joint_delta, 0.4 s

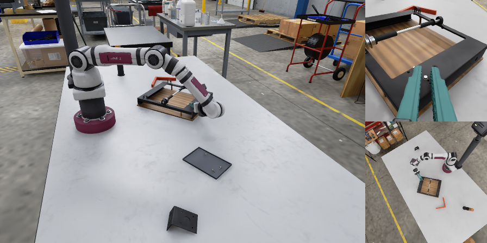R joints 34 78 57 14 117 -2, 440 -62 58, 3 93 -36, 100 -4 0, 13. Camera 53 -998 575, 29 81 -52, 94 -33 1

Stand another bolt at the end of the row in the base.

R500491511501499499500
